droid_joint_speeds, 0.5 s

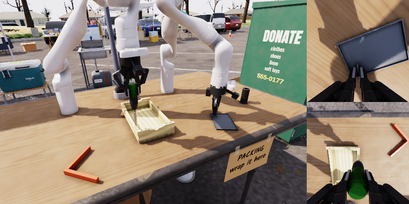R joints 63 43 62 77 -39 84 -2, 498 -56 233, -4 2 -100, 0 -100 -2, 32. L joints 28 50 52 108 -52 50 12, 502 372 35, 0 1 -100, 64 -77 -1, 8. Camera 1073 -218 460, -83 35 -43, 41 91 -4

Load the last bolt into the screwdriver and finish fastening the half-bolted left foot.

[0.01, 0.02, -0.02, 0.07, -0.01, -0.08, 0.02, 0.99, -0.02, 0.03, -0.03, 0.00, -0.03, -0.02, 0.00, 0.90]
